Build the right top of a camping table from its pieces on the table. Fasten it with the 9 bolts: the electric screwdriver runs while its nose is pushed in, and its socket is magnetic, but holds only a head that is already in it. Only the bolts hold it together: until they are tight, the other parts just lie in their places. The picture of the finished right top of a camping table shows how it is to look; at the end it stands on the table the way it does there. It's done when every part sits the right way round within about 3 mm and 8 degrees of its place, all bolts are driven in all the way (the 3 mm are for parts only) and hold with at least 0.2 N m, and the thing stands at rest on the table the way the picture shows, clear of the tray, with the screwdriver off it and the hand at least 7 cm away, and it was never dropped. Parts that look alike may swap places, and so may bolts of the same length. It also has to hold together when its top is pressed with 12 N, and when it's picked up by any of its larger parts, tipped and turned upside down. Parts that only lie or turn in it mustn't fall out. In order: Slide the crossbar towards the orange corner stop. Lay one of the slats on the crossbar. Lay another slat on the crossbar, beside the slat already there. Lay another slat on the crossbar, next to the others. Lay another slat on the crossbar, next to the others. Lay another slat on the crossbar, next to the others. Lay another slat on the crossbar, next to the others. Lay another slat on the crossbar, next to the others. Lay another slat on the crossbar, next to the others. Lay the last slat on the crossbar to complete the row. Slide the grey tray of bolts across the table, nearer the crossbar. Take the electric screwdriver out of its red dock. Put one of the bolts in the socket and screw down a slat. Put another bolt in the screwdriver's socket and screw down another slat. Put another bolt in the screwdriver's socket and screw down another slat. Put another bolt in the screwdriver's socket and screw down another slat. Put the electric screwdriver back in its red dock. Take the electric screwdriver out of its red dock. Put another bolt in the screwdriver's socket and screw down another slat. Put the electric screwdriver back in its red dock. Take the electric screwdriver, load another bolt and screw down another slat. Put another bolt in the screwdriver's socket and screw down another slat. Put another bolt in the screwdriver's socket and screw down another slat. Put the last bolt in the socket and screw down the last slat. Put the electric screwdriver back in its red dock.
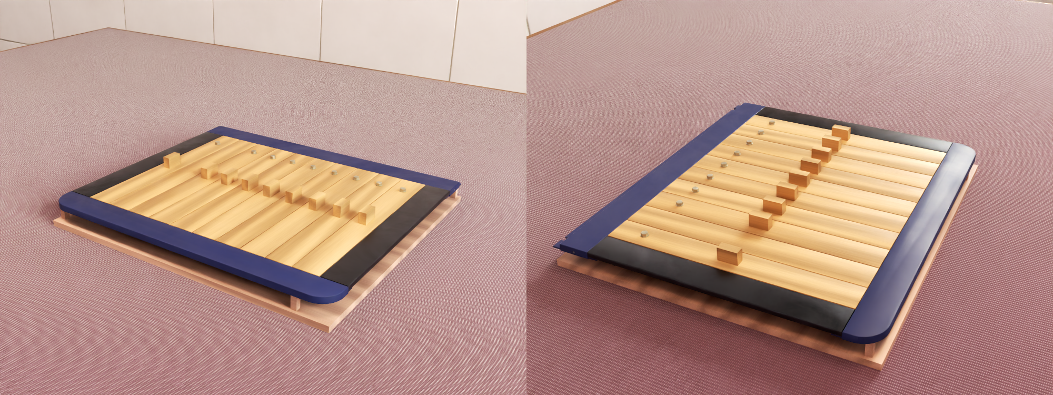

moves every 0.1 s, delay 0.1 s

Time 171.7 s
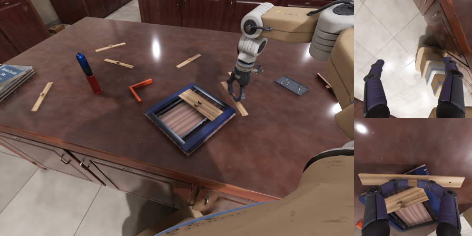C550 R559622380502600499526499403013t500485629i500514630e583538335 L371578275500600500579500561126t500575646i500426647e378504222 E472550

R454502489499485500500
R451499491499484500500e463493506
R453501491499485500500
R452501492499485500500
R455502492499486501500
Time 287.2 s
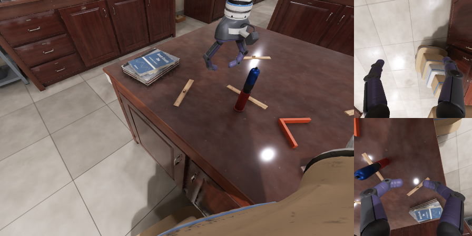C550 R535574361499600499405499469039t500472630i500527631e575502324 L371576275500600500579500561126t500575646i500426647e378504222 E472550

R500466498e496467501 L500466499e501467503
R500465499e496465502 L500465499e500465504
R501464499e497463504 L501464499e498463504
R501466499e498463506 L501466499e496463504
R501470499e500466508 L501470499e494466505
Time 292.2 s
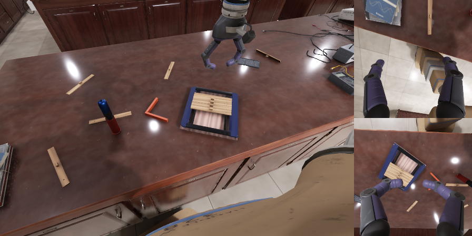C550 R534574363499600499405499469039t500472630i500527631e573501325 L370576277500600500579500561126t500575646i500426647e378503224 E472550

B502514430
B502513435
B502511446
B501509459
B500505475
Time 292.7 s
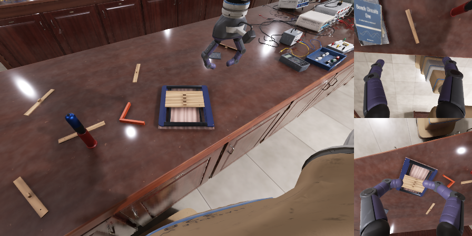C550 R534574363499600499405499469039t500472630i500527631e573501325 L370576277500600500579500561126t500575646i500426647e378503224 E472550

B500502488
B499502488
B498505476
B497508461
B497510449
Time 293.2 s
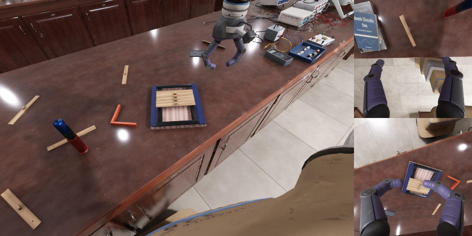C550 R534574363499600499405499469039t500472630i500527631e573501325 L370576276500600500579500561126t500575646i500426647e378503223 E472550

B496512438
B495514429
B495515426
B496514426
B496513431
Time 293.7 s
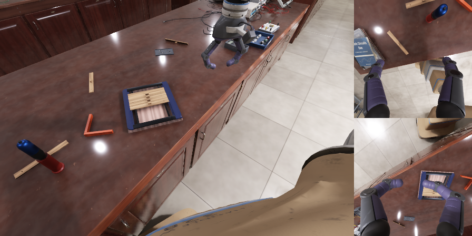C550 R534574363499600499405499469039t500472630i500527631e571501328 L370576276500600500579500561126t500575646i500426647e379503221 E472550

B496512437
B496510450
B497507463
B499504479
B499502489
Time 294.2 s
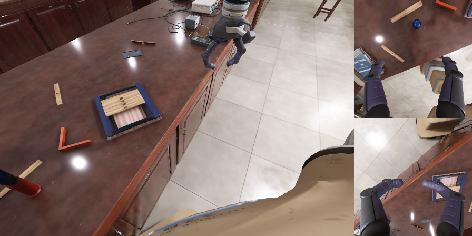C550 R534574363499600499405499469039t500472630i500527631e572501326 L370576277500600500579500561126t500575646i500426647e378503223 E472550

B498502486
B496504473
B493506458
B491507446
B490509435
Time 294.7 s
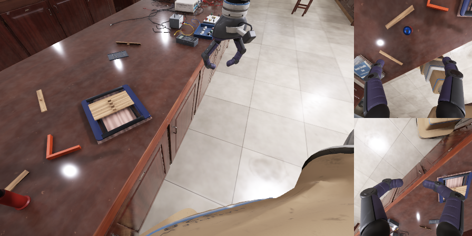C550 R534574363499600499405499469039t500472630i500527631e573501325 L370576276500600500579500561126t500575646i500426647e378503223 E472550

B490510428
B489511424
B489511427
B490510433
B491508440
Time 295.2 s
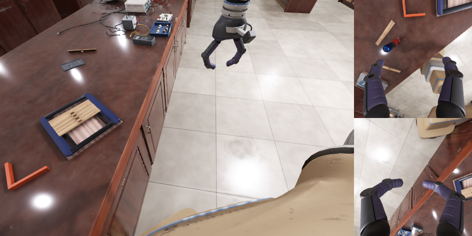C550 R534574363499600499405499469039t500472630i500527631e573501325 L370576276500600500579500561126t500575646i500426647e378503224 E472550

B493506452
B495505468
B497503482
hold
hold
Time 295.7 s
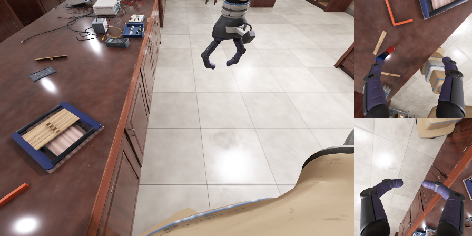C550 R534574363499600499405499469039t500472630i500527631e572501326 L370576277500600500579500561126t500575646i500426647e378503224 E472550

hold
hold
hold
hold
hold
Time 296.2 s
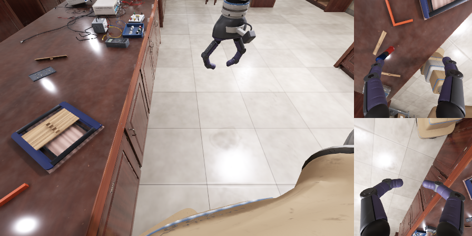C550 R534574363499600499405499469039t500472630i500527631e573501325 L370576277500600500579500561126t500575646i500426647e378503224 E472550

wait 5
E512500
E538500
E573500
E606500
E630500
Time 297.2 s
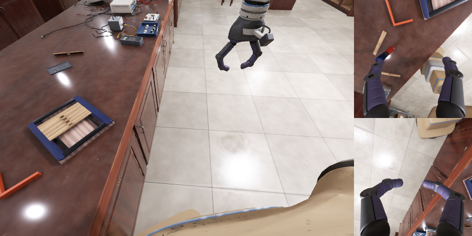C550 R556574355499600499401499486039t500472630i500527631e588501311 L380576298500600500589500546126t500575646i500426647e378503245 E482550

E641500
E635500
E615500
E584500
hold
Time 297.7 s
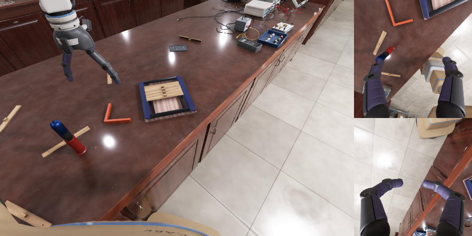C550 R617574297499600499412499547039t500472630i500527631e617501243 L441576356500600500599500485126t500575646i500426647e409503314 E518550

hold
hold
hold
hold
hold
hold
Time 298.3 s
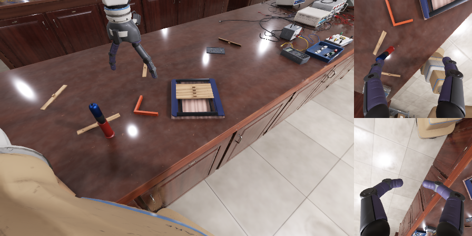C550 R626574276498600500421499561039t500472630i500527631e617501223 L463576363500600500595500469126t500575646i500426647e423503327 E528550

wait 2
L499499499
L495500499500498500500
L490502500500496500500t500493500i500507500e497499499
L482506502500493500500t500488500i500512500e492498496
L475509504500491500500t500489500i500511500
L468513505500488500500t500491500i500511500
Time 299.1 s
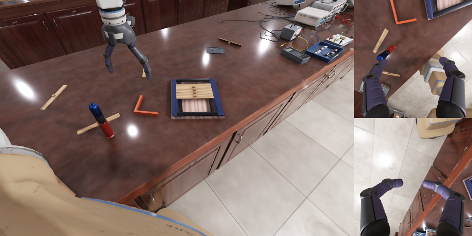C550 R626574276498600500421499561039t500472630i500527631e616501223 L456578365500600499597500478110t500563646i500437647e419503326 E528550

L464518506500486500500t500494500i500511500
L463524507500486500500t500495500i500511500
L464527507501486500500t500495500i500511500
L466531506501487500500t500493500i500511497
L466534505500487500500t500492500i500511493
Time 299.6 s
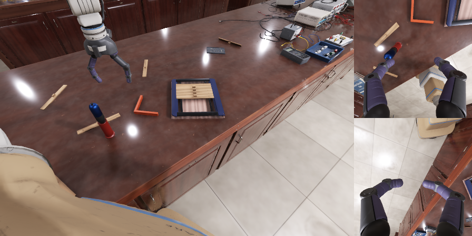C550 R626573276498600500421499561039t500472630i500527631e617501223 L440590368501600499600499500087t500555646i500452647e409510326 E528550

L468535505500487501500t500492500i500512487
L470534505501488501500t500492498i500512487
L472534504501489500500t500492494i500511491
L472535504501489500500t500492491i500510496e489527502
L473535504501490500500t500491489e491530502
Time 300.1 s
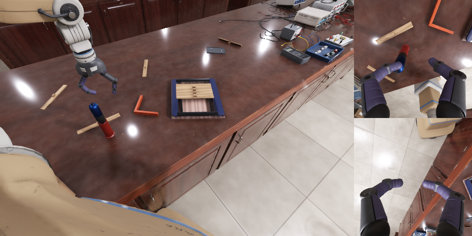C550 R626573276498600500421499561039t500472630i500527631e617501223 L424609372500600499598500522053t500541642i500471631e401522327 E528550

L473536504501490500500t500489489
L474539504501490500500t500491493e497529503
L475542505501490500500t500493497
L476543504501491500500t500495499e504530505
Re499501503 L477543504501491500500t500501502i500501500
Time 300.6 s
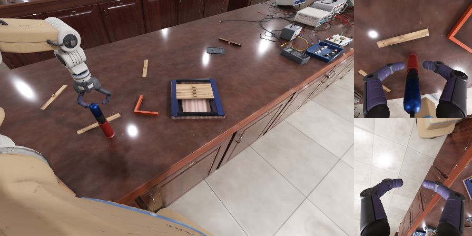C550 R626574276499600500421499561039t500472630i500527631e617501223 L410631375501600499592500539034t500527630i500476631e398537328 E528550

L479540503501492500500t500497500
L482537503501493500500
L486530503501494500500
L488527501501495501500
L492518501501496501500
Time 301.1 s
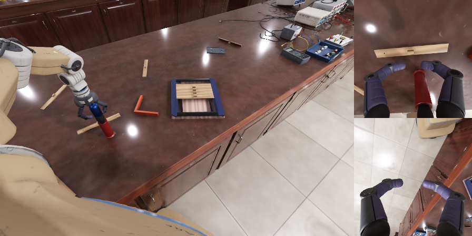C550 R626573276499600500421499561039t500472630i500527631e617501223 L400651377501600498586500551030t500524630i500477631e403551331 E528550

L495509500
L498503499501499500500
hold
hold
hold
